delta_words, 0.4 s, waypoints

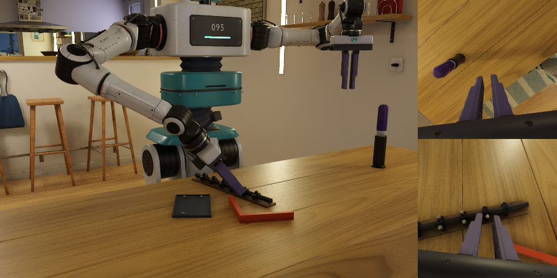R 79 349 1015, 61 77 21, 32 1 -95, 20. L 480 92 1345, 0 100 0, -100 0 -2, 15. Base. Camera 379, 0 20 98, 100 0 0

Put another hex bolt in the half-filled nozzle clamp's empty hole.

R left 1 up 2 tipaway 0 open 1 L right 0 tipaway 0 B500500500
